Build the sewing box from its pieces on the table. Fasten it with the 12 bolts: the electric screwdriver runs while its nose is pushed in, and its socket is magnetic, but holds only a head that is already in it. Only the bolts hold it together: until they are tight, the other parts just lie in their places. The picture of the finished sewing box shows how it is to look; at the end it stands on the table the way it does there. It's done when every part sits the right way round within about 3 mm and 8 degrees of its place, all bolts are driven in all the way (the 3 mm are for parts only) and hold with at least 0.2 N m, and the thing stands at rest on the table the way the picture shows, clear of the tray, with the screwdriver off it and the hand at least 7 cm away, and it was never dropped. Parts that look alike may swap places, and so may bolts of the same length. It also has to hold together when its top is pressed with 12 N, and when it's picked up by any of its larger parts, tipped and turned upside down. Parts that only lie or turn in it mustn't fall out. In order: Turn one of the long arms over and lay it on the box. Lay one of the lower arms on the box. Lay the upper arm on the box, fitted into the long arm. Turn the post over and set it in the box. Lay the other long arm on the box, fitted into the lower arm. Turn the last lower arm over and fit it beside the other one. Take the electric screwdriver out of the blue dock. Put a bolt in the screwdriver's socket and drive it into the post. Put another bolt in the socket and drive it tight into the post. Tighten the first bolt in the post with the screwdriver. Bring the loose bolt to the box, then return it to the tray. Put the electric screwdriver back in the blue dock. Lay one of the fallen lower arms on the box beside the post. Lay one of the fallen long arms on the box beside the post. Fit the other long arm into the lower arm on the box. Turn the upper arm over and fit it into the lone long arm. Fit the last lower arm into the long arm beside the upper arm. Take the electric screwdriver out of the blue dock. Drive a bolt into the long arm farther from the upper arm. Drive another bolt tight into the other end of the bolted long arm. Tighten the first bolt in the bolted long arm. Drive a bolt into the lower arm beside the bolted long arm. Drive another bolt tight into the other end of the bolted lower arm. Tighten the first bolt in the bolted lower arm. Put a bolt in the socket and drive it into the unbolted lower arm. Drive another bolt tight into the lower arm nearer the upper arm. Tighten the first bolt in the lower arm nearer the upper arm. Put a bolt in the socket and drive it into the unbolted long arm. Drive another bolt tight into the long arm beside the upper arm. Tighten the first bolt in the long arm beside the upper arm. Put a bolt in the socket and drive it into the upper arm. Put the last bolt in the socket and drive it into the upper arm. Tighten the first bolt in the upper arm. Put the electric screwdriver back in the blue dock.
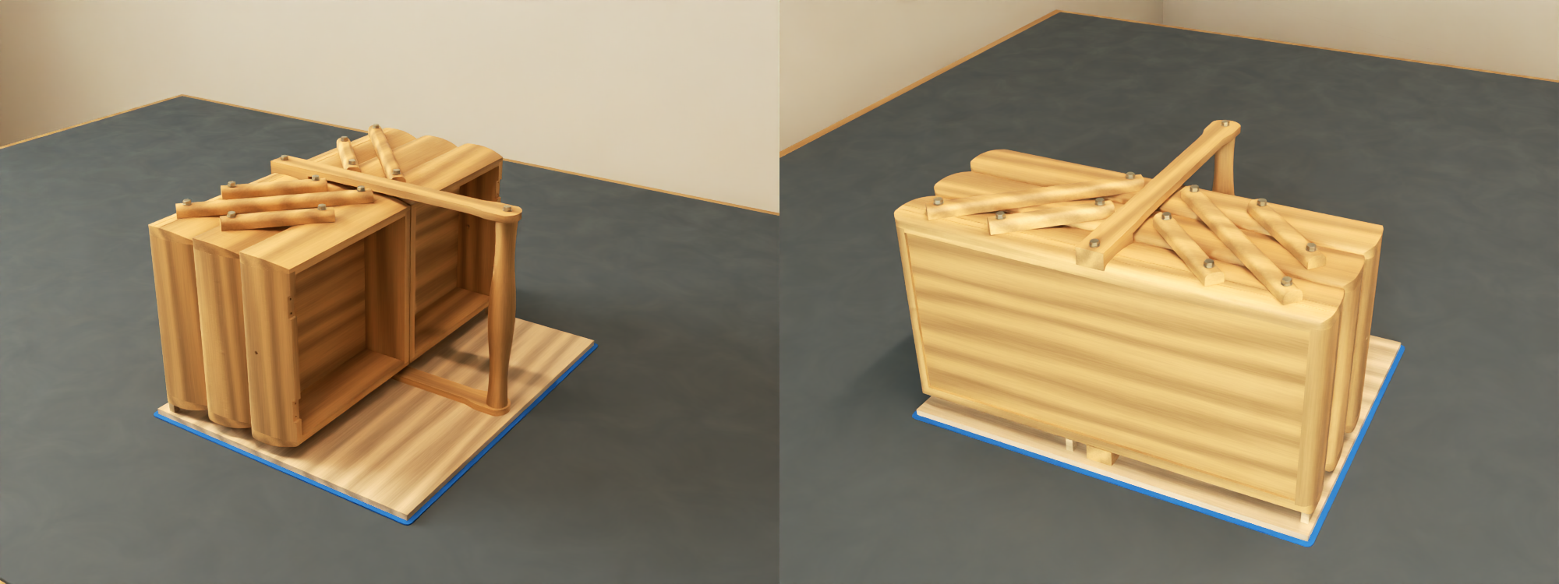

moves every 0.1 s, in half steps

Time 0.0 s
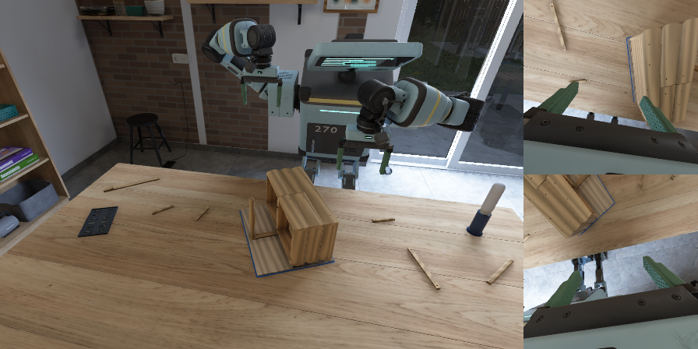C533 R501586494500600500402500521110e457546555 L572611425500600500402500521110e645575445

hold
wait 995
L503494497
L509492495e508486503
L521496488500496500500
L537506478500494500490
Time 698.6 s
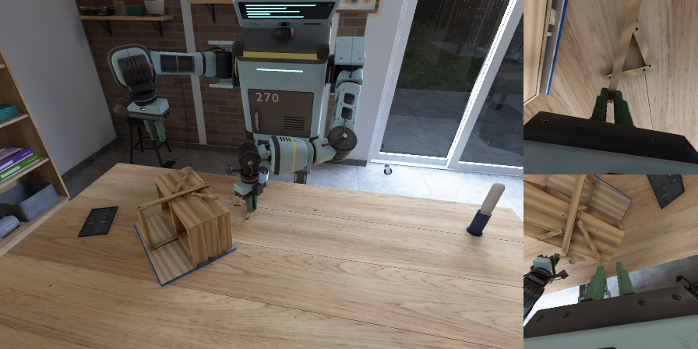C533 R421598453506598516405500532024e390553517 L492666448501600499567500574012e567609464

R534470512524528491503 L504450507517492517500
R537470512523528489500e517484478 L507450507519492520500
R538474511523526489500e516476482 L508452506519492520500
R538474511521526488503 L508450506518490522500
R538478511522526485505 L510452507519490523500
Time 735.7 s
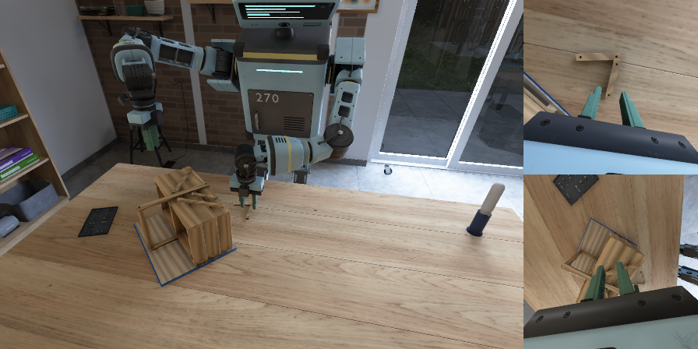C533 R415606451499600500523501597020e390540523 L489668453503600509597500475034e563606463

L500512500500500500495
L500522503
L500530503500500500495
L500528503
L500520503501500501497
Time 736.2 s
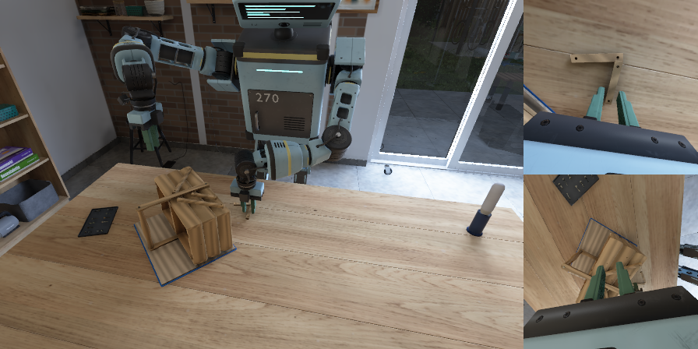C533 R415606451499600500523501597020e390540523 L489674453503600509597500475021e563609464

L501516501
L501512501
L500508500
L500506500
hold
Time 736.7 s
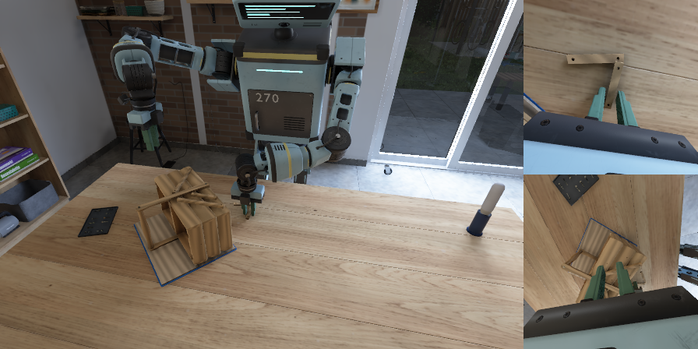C533 R415606451499600500523501597020e390540523 L490677454502600509597500475021e563610465

hold
L500500500500500500495
hold
L500500500500500500495
hold
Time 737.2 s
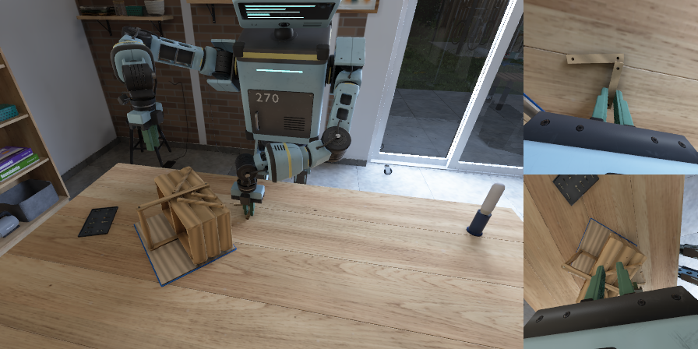C533 R415606451499600500523501597020e390540523 L490677454502600509597500475012e563610465

L500500500500500500497
hold
L500500500500500500497
L500500500500500500497
L500500500500500500497
L500500500500500500497
L500500500500500500497
L500500500500500500497
L500500500500500500497
L500500500500500500497
L500500500500500500497
L500500500500500500497
L500500500500500500497
L500500500500500500497
L500500500500500500497
L500500500500500500497
L500500500500500500497
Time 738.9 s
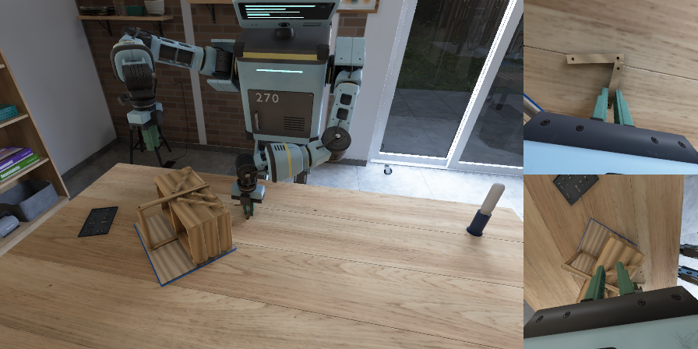C533 R415606451499600500523501597020e390540523 L490677454502600509597500475012e563610465

L500500500500500500497
L500500500500500500505
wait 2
R501496501500500497500 L500494500
R503492500499500496500 L500488500
R507486499497500494500 L501476499501498499500
R514480497497500489500 L504466499504494499500
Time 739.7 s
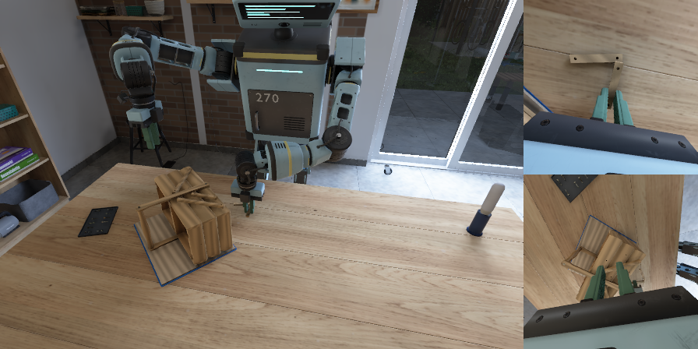C533 R416603450503600499523501597020e390540524 L490673454502599510597500477012e563609465

R523474498496500484500 L510454496509488497500
R528470498495500480500 L514450495516484496500
R534466495493500476500 L519448493521480496500
R537466495493500473503 L521446493524474496500
R538466497493500473500 L521444493526472498500
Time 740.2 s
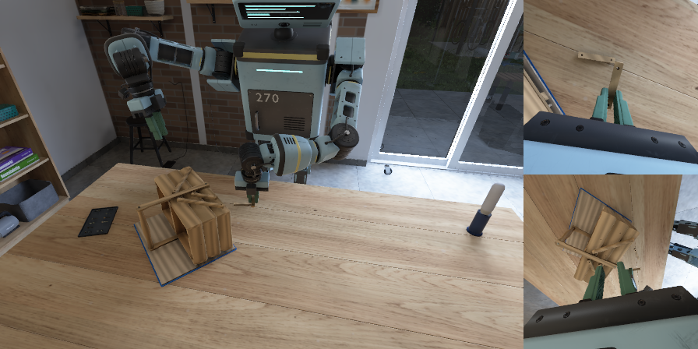C533 R425595450524597494523501597023e388541527 L494659452501596527600500496012e567606461

R540466495493500473500 L521444493526474498500
R541468497493500473500 L520444495525474500500
R541470497495500474505 L519444493524474502500
R543470495492498474500 L519444493525474503500e527490491
R544470494493498473500 L516444493525474503500
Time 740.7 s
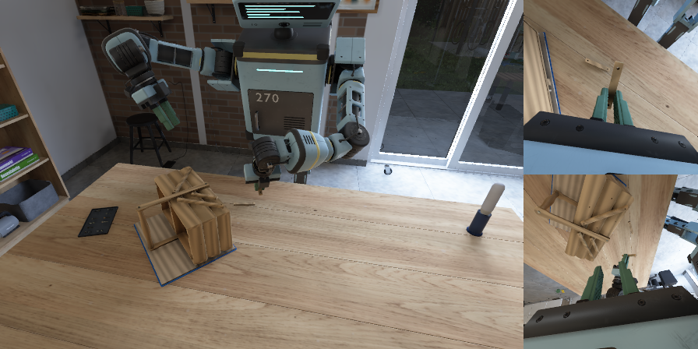C533 R436586449547587488522501598028e387543528 L500643450489587548598500521012e573603459

R544472494493500473500 L516442493524474505500
R543474495493500473505 L514444495525472506500e537484487
R544474497493500473500 L511440495525472509500
R544474497493500473500e497506503 L510438493522474509500
R545474495493500473500 L509440495524474510500
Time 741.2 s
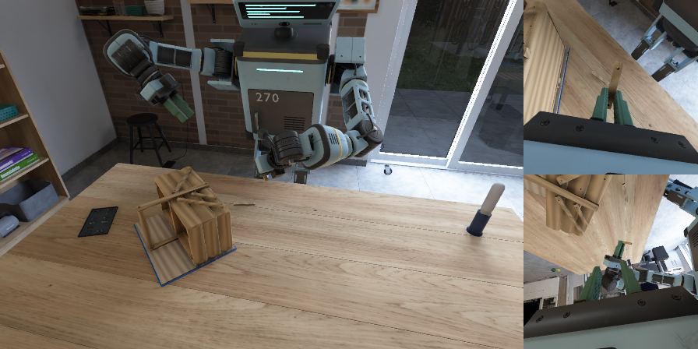C533 R449579448568572484522500598033e386545529 L503627449469573561589500545012e583601457

R545474495492500474505 L507438493522474512500
R545476495493500473500 L506438492521474513500
R545474495493500473500 L506436492521474513500
R545476495493500473500 L504438493522474515500e538506502
R545476495493500473500 L504438493521472516500
